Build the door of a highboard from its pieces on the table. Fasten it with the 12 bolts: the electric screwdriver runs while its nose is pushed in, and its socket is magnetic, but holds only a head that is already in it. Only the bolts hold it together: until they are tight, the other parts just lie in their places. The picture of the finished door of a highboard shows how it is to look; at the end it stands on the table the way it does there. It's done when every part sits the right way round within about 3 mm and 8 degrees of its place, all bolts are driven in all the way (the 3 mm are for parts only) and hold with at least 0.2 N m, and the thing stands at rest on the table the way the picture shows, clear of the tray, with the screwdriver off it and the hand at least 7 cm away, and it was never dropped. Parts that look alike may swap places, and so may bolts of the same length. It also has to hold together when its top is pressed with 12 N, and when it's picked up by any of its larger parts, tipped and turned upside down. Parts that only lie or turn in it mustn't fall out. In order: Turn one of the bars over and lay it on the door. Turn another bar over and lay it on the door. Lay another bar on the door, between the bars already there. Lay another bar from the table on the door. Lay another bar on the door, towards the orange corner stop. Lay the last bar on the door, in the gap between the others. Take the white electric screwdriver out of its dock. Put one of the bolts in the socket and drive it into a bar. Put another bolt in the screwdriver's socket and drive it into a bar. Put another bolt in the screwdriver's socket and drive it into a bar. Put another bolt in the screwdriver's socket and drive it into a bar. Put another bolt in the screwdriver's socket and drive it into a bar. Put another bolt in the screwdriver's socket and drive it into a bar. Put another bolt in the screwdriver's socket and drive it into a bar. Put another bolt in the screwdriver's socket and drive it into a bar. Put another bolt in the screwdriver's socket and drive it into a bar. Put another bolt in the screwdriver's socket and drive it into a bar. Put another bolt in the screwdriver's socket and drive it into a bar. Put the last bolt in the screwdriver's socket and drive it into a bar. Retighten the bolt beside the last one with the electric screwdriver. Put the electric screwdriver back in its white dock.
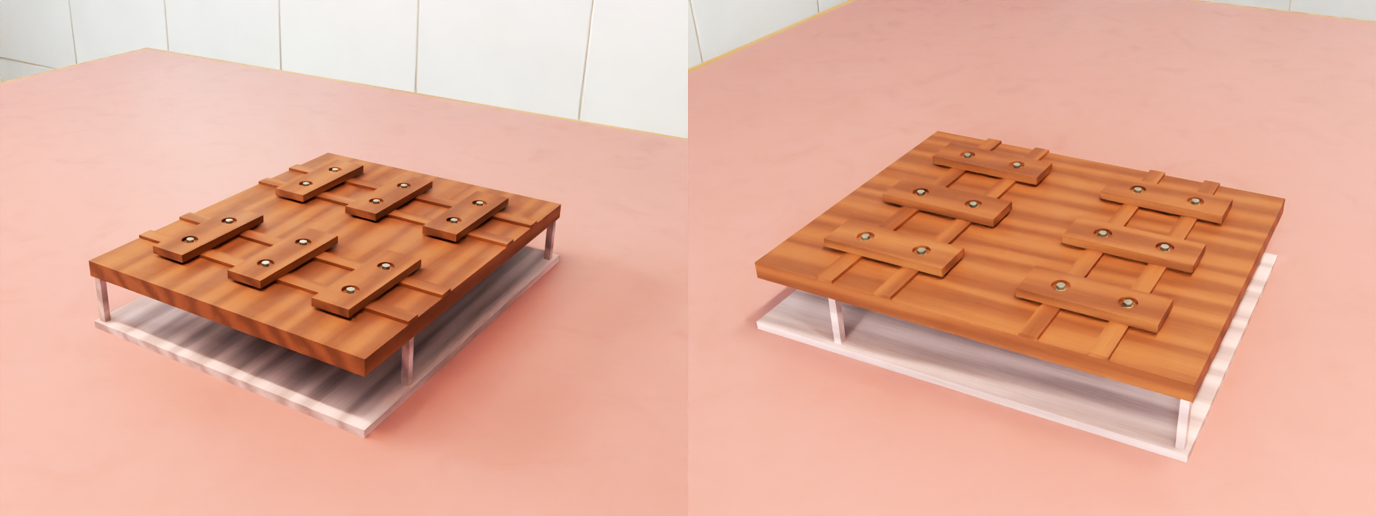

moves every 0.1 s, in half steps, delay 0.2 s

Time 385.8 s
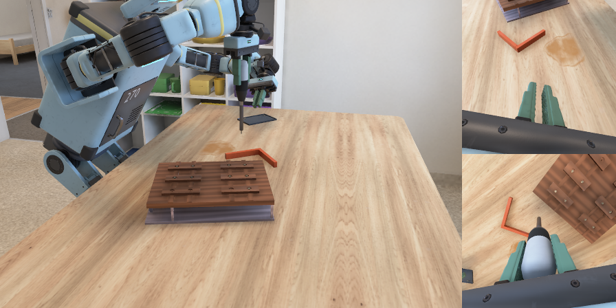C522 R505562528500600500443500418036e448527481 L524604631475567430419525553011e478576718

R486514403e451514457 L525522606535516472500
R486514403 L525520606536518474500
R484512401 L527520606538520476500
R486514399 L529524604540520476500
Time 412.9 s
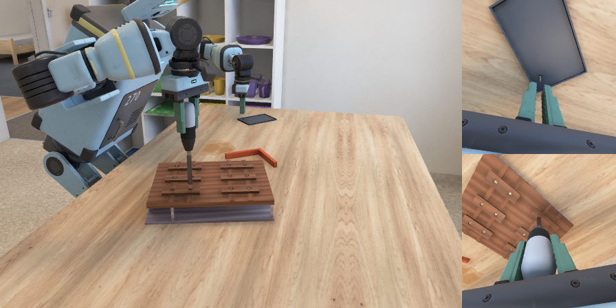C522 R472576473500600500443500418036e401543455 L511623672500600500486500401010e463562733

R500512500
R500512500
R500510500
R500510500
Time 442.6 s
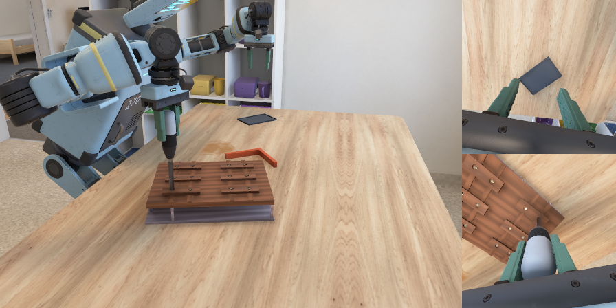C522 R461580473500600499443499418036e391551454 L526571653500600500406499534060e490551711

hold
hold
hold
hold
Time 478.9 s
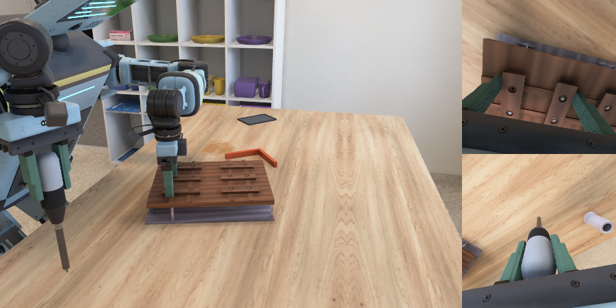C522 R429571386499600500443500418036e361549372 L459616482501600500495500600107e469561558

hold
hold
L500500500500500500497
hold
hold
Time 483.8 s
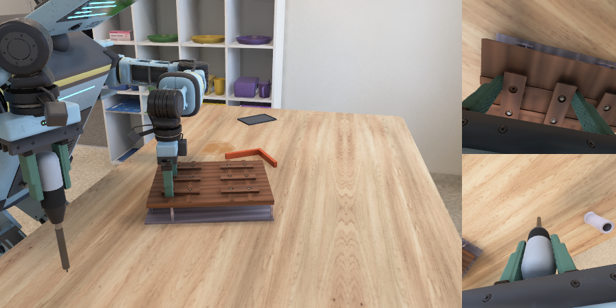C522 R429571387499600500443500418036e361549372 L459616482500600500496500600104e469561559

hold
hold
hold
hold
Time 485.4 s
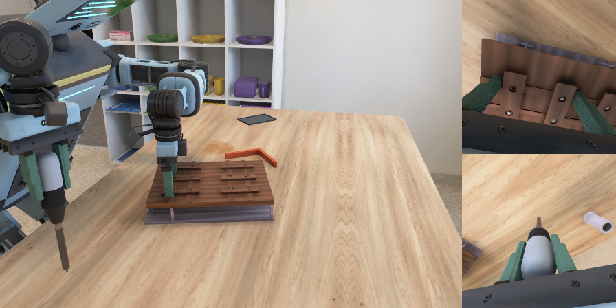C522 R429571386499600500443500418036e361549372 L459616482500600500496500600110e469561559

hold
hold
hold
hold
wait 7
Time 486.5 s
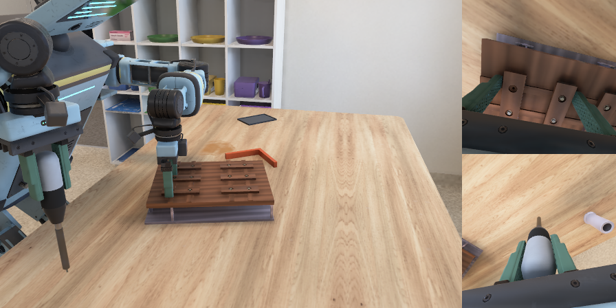C522 R429571387499600500443500418036e361549372 L459616482500600500496500600110e469561559

hold
hold
hold
hold
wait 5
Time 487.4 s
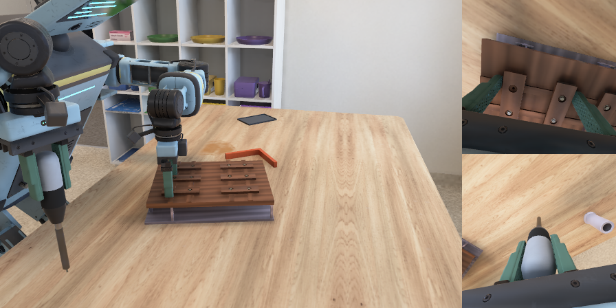C522 R429571387499600500443500418036e361549372 L459616482500600500496500600110e469561559

hold
hold
hold
hold
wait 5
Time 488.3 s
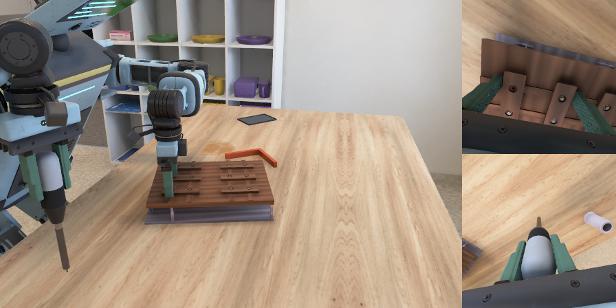C522 R429571387499600500443500418036e361549372 L459616482500600500496500600110e469561559

hold
hold
hold
hold
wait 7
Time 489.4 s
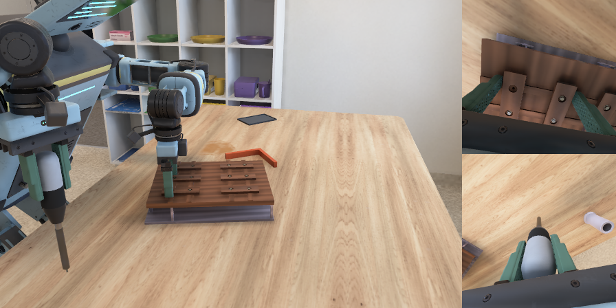C522 R429571387499600500443500418036e361549372 L459616482500600500496500600110e469561559

hold
hold
hold
hold
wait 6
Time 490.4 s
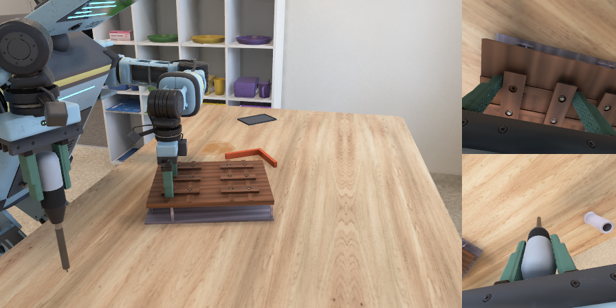C522 R429571387499600500443500418036e361549372 L459616482500600500496500600110e469561559

hold
R500498502 L500498500
R503498512 L500488500
R509496525 L502476502
R519496548 L503466508
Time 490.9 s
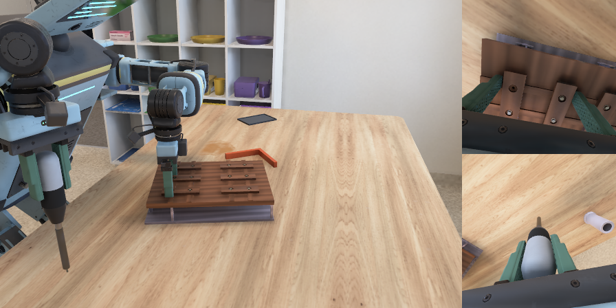C522 R429571387499600500443500418036e361549372 L459615482500600500496500600110e469561559

R527498570 L506462519
R533498583 L517472547
R535496591e558480514 L527482572
R536496597 L531486587e509492588
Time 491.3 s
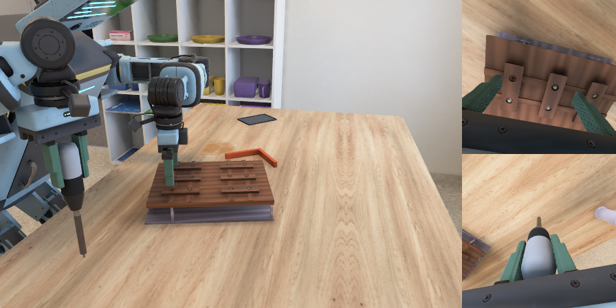C522 R435571401499600500443499418036e370547373 L461608487500600500496500600110e470557564

R534494597 L532486595
R534496597e567468527 L534484597
R536500595 L534490599
R538496595e570474539 L536486597
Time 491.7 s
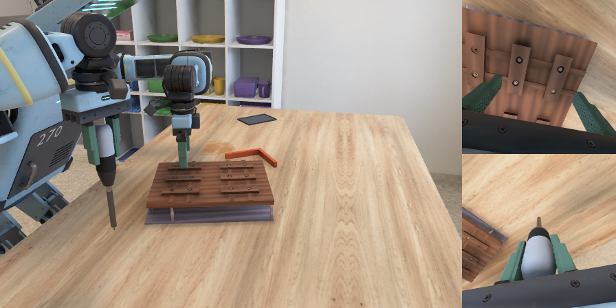C522 R442571423499600500443499418036e385540378 L468605507500600500496500600110e471556585

R536498595 L534486595e479496591
R534496595 L532484595
R534496597 L534484597
R536502597 L534490597
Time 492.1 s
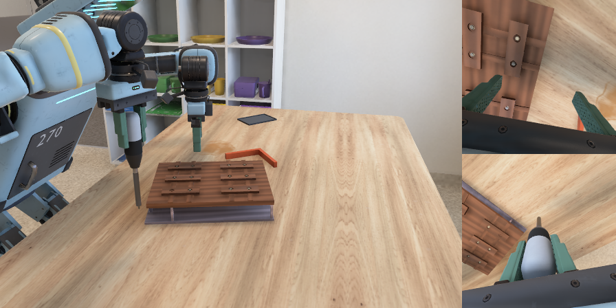C522 R450570444499600500443499418036e401535388 L475601529500600500496500600110e466554605

R538502593 L534488595
R531508585 L534488597e457494573
R526514574 L534486597
R517516553 L531486589
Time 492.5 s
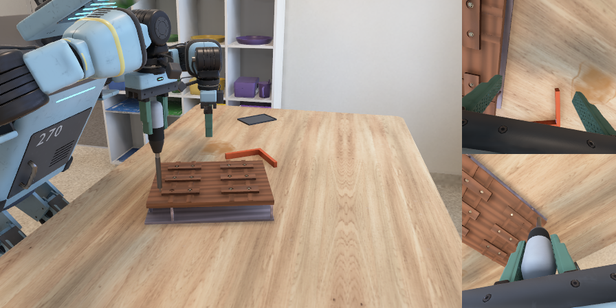C522 R458571464499600500443499418036e416533402 L483599550499600500496500600110e457554623

R511514531 L526490580
R505506512 L520492556
R500500502 L514494535
L506498518
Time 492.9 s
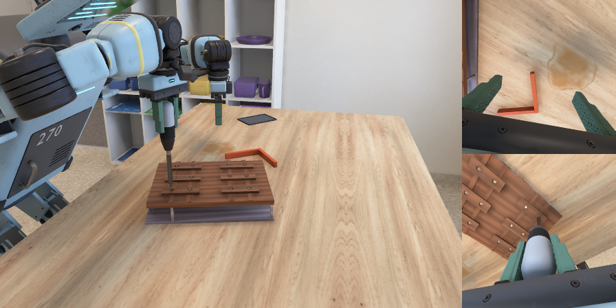C522 R461575473499600500443499418036e421533408 L489597568499600500496500600110e449555633

L501500506
L500500500
hold
R500498500
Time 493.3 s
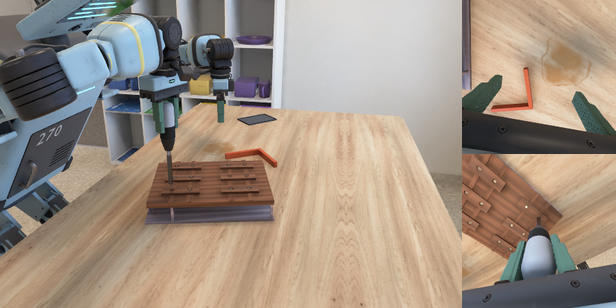C522 R460575472500600500443500418036e421533408 L489596570499600500496500600110e448555634

hold
hold
hold
hold
hold
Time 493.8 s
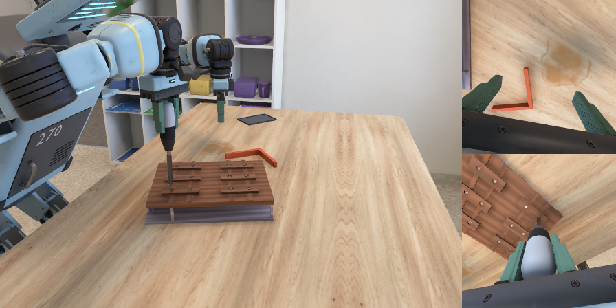C522 R461575472500600500443500418036e421533408 L489596570499600500496500600110e448555634

hold
hold
hold
hold
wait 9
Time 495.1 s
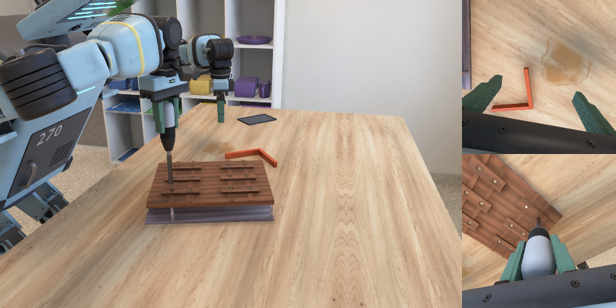C522 R461575472500600500443500418036e421533408 L489596570499600500496500600110e448555634

hold
hold
hold
hold
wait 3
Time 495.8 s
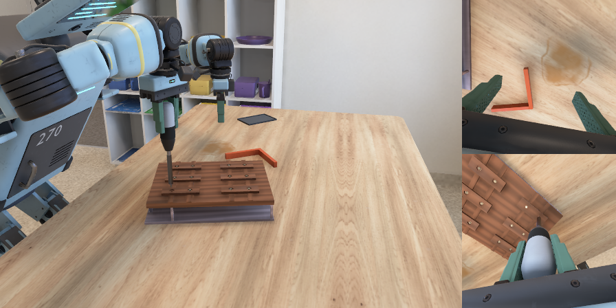C522 R461575472500600500443500418036e421533408 L489596570499600500496500600110e448555634

hold
hold
hold
hold
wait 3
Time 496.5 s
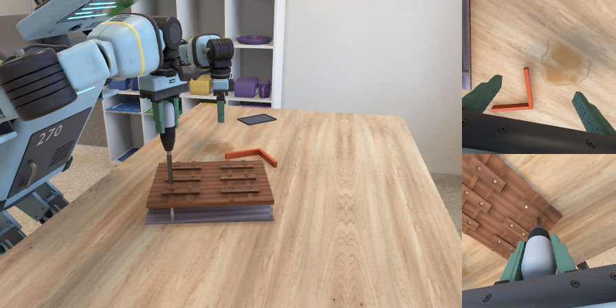C522 R461575472500600500443500418036e421533408 L489596570499600500496500600110e448555634

hold
hold
hold
hold
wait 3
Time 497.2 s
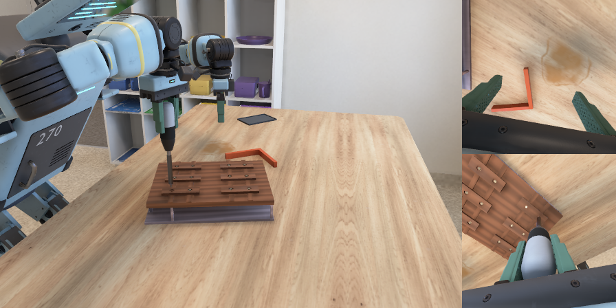C522 R461575472500600500443500418036e421533408 L489596570499600500496500600110e448555634

hold
hold
hold
hold
hold
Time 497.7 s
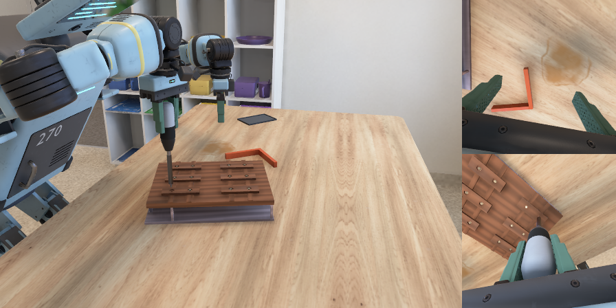C522 R461575472500600500443500418036e421533408 L489596570499600500496500600110e448555634

hold
hold
hold
hold
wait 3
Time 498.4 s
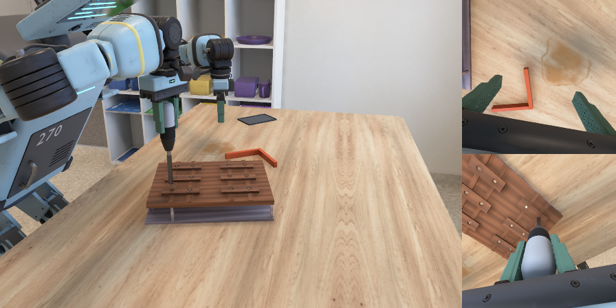C522 R461575472500600500443500418036e421533408 L489596570499600500496500600110e448555634

R500502502
R500508502
R500512502
R500510502
R500510500
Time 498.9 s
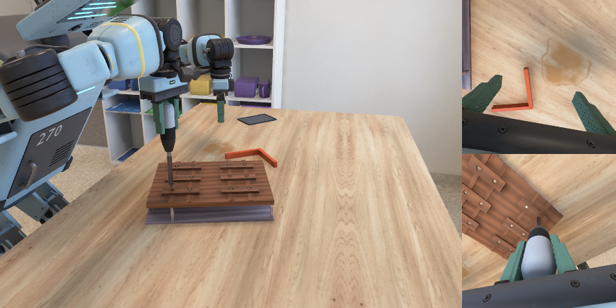C522 R461576473499600500443499418036e421534408 L489596570499600500496500600110e448555634

R500512500
R500512500
R500510500
R500508500
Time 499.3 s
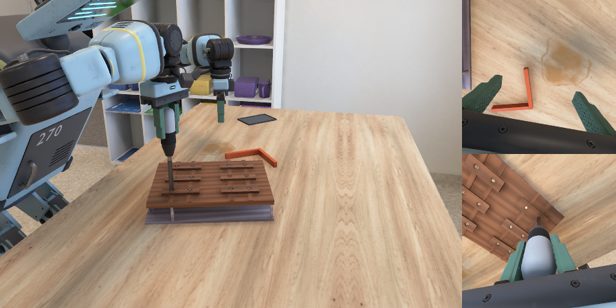C522 R461579473500600500443500418036e421536408 L489596570499600500496500600110e448555634

R500506500
hold
hold
Re510536499
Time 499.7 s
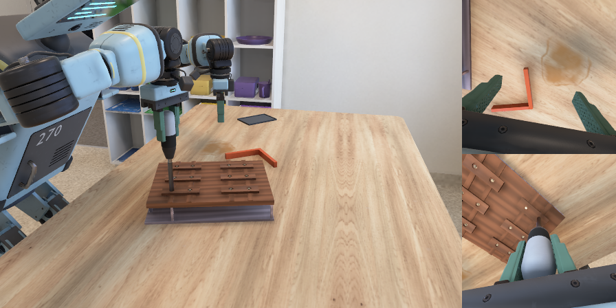C522 R461580473500600500443500418036e421536408 L489596570499600500496500600110e448555634

R500506500
R500510500
R500510500
R500510500
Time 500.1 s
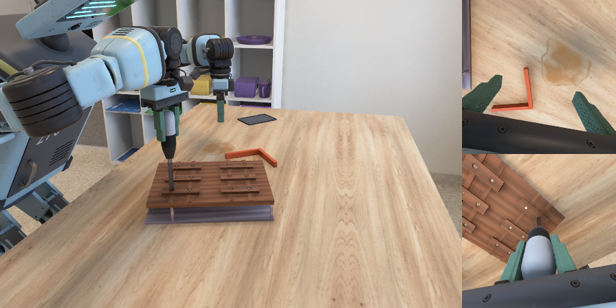C522 R461580473500600500443500418036e423541408 L489596570499600500496500600110e448554634

R500510500
R500510500
R500510500
hold
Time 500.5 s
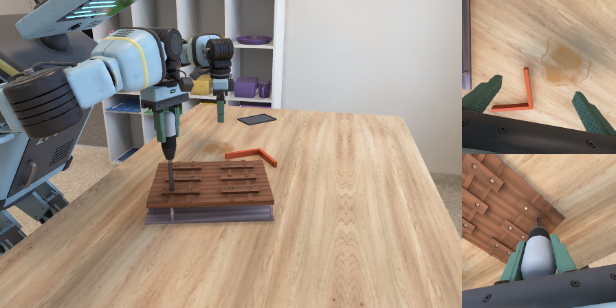C522 R461580473500600499443499418036e423541408 L489596570499600500496500600110e448554634

hold
hold
hold
R500510500e506530499
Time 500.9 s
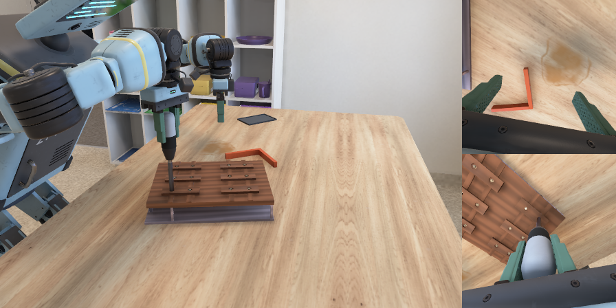C522 R461581473500600500443500418036e423541408 L489596570499600500496500600110e448554634

Le500498500
R500510500
hold
hold
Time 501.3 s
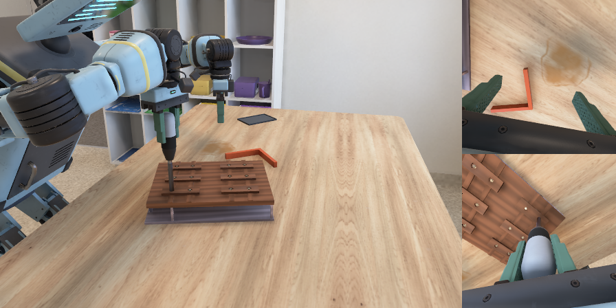C522 R461580473500600499444499417036e423543408 L489596570500600500496500600110e448554634

R500512500
hold
hold
hold
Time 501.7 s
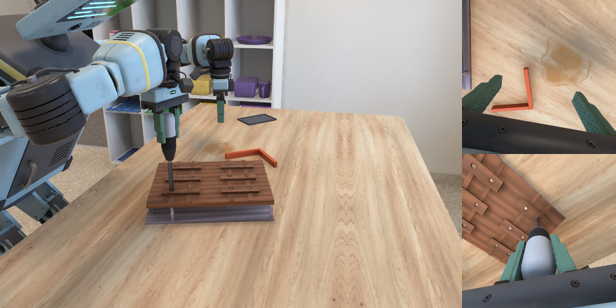C522 R461581473500600500443500418036e423543408 L489596570499600500496500600110e448554634

R500512500
hold
hold
hold
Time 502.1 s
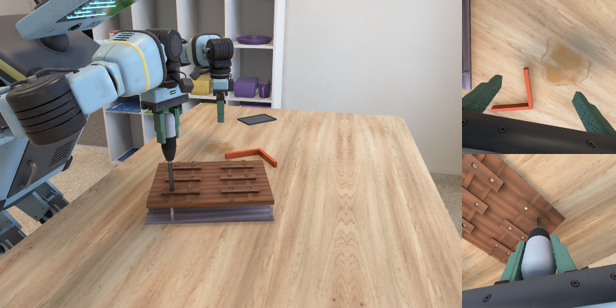C522 R461581473500600499444500417036e423543408 L489596570499600500496500600110e448554634

hold
hold
hold
hold
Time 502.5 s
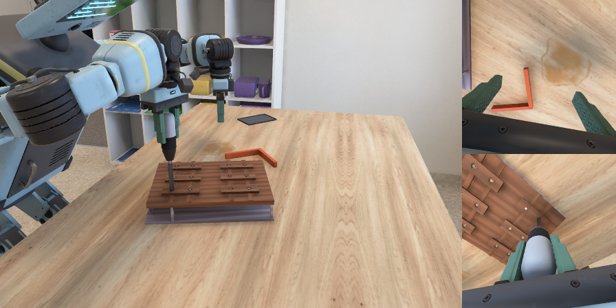C522 R461581473500600499443500418036e423543408 L489596570499600500496500600110e448554634

hold
hold
hold
hold
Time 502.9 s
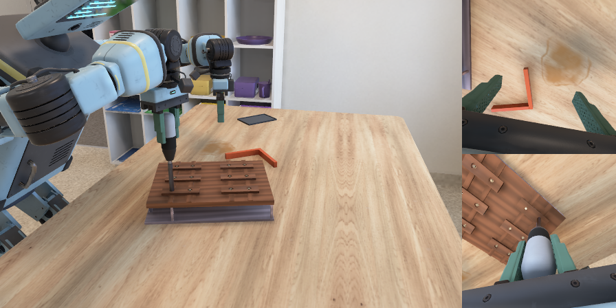C522 R461581473500600499443500418036e423543408 L489596570499600500496500600110e448554634

hold
hold
hold
hold
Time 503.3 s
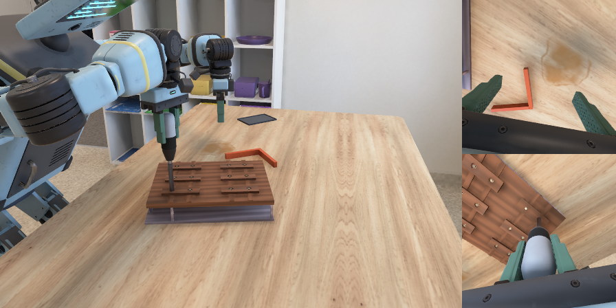C522 R461581473500600499443500418036e423543408 L489596570499600500496500600110e448554634

hold
hold
hold
hold
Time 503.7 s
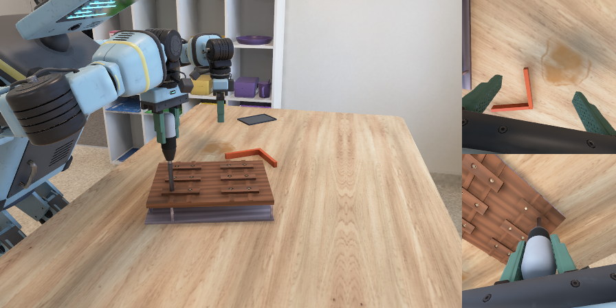C522 R461581473500600499443500418036e423543408 L489596570499600500496500600110e448554634

hold
hold
hold
hold
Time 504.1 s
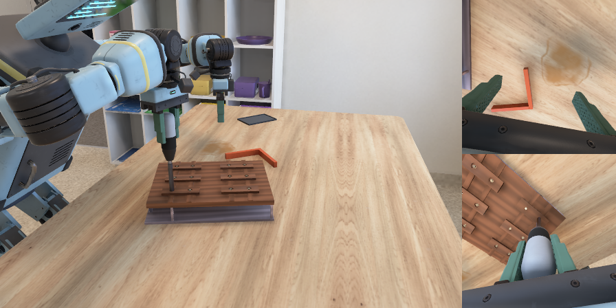C522 R461581473500600499443500418036e423543408 L489596570499600500496500600110e448554634

hold
hold
hold
hold
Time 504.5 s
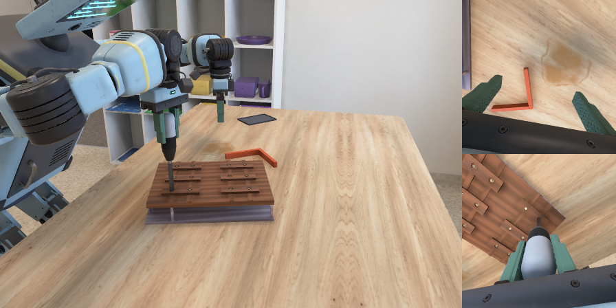C522 R461581473500600499443500418036e423543408 L489596570499600500496500600110e448554634

hold
hold
hold
hold
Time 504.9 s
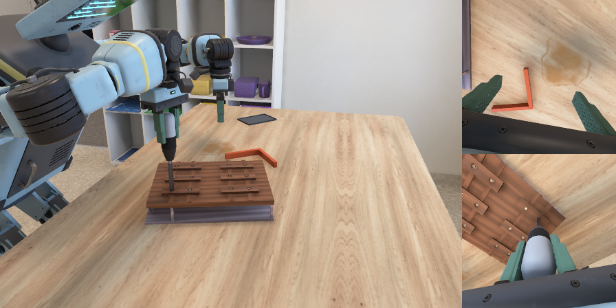C522 R461581473500600499443500418036e423543408 L489596570499600500496500600110e448554634

hold
R500508500
R500502500
R500492500e494480499
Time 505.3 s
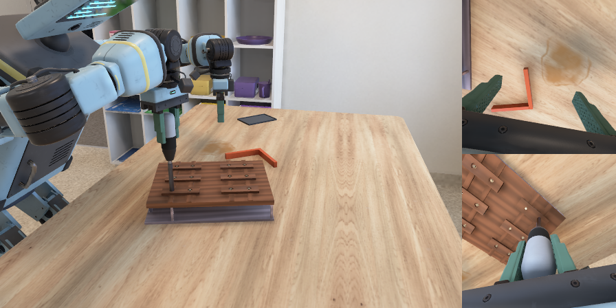C522 R461581473500600499443500418036e423543408 L489596570499600500496500600110e448554634

R500482500 Le500500500
R502476500
R508468501
R528476501
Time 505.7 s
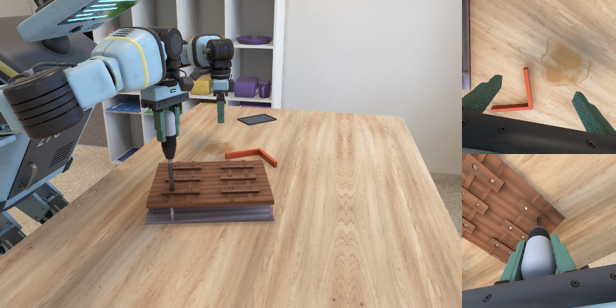C522 R461579473500600500443500418036e423539408 L490596570500600500496500600110e448554634

R551484503
R555494504
R541502506
R522502504
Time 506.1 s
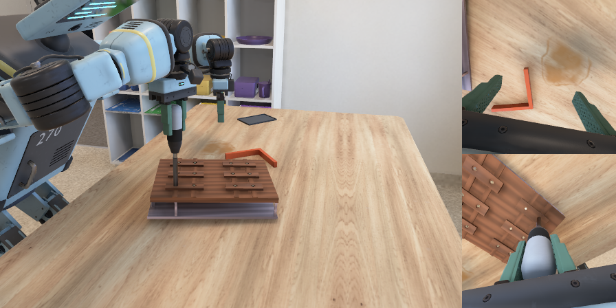C522 R468576473497600498444497418036e426539414 L489596570499600500496500600110e448554634

hold
hold
hold
hold
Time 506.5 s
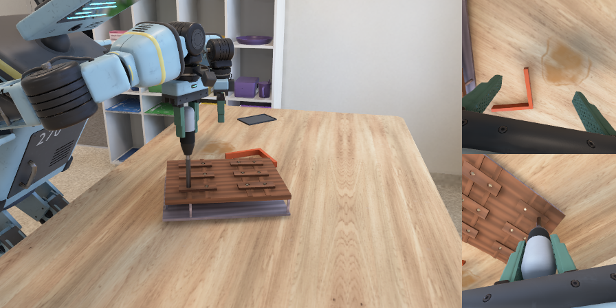C522 R472578473498600499443498418036e427539415 L489596570499600500496500600110e448554634

hold
hold
hold
hold
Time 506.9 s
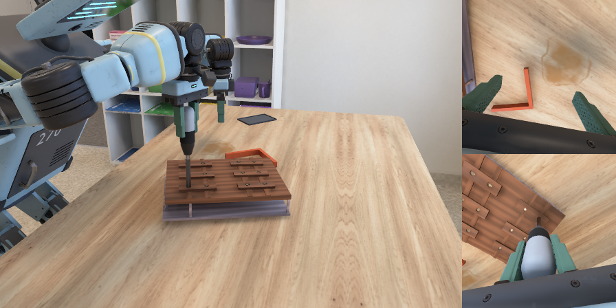C522 R472578473498600499443498418036e427539415 L489596570499600500496500600110e448554634

hold
hold
hold
hold
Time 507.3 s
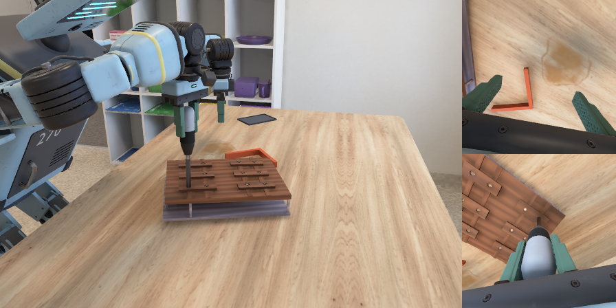C522 R472578473498600499443498418036e427539415 L489596570499600500496500600110e448554634

hold
hold
hold
hold
